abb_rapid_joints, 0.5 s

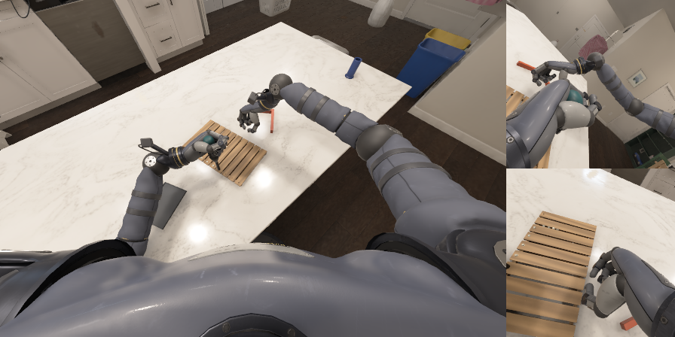R joints 61 19 -68 72 78 -63 8, 564 12 66, -37 14 -92, 70 69 -18, 4, tips 18 33 107, 18 61 108, 7 44 74, -10 41 66, -21 39 60. L joints -4 20 -5 113 106 -60 13, 395 59 191, -34 -94 2, -94 34 -9, 0, tips 36 -65 102, 20 -37 70, 5 -36 69, -9 -31 65, -21 -30 63. Torso joints 667. Base. Camera 113 -2 599, 47 -1 -88, -2 -100 0
T_ROB_R: MoveAbsJ [61.0,19.1,-68.5,72.3,78.2,-63.1,7.6], vmax, fine, tool0;
T_ROB_R: g_MoveTo 4.0;
T_ROB_R: Set_thumb [17.6,33.1,106.6];
T_ROB_R: Set_index [18.0,60.7,107.9];
T_ROB_R: Set_middle [6.5,43.6,74.3];
T_ROB_R: Set_ring [-9.7,40.6,66.2];
T_ROB_R: Set_little [-21.0,38.8,59.8];
T_ROB_L: MoveAbsJ [-4.1,20.4,-5.3,113.2,105.8,-60.2,12.8], vmax, fine, tool0;
T_ROB_L: g_MoveTo 0.0;
T_ROB_L: Set_thumb [35.7,-65.2,102.3];
T_ROB_L: Set_index [19.9,-37.2,69.5];
T_ROB_L: Set_middle [5.3,-35.6,69.2];
T_ROB_L: Set_ring [-8.9,-30.7,65.4];
T_ROB_L: Set_little [-21.2,-29.5,63.3];
Set_torso [666.6];
Set_base [0.0,0.0,0.0];

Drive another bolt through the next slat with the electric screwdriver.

T_ROB_R: MoveAbsJ [61.1,19.0,-68.5,72.1,78.2,-63.1,7.5], vmax, fine, tool0;
T_ROB_R: g_MoveTo 3.7;
T_ROB_R: Set_thumb [17.7,33.3,106.9];
T_ROB_R: Set_index [18.5,60.3,108.1];
T_ROB_R: Set_middle [6.5,43.6,74.4];
T_ROB_R: Set_ring [-9.7,40.6,66.3];
T_ROB_R: Set_little [-20.9,38.8,60.1];
T_ROB_L: MoveAbsJ [-4.4,19.9,-5.2,112.2,106.5,-60.4,12.1], vmax, fine, tool0;
T_ROB_L: Set_thumb [33.7,-70.5,98.6];
T_ROB_L: Set_index [21.8,-46.0,55.4];
T_ROB_L: Set_middle [5.2,-44.7,55.9];
T_ROB_L: Set_ring [-10.1,-41.8,52.5];
T_ROB_L: Set_little [-22.1,-40.5,47.3];
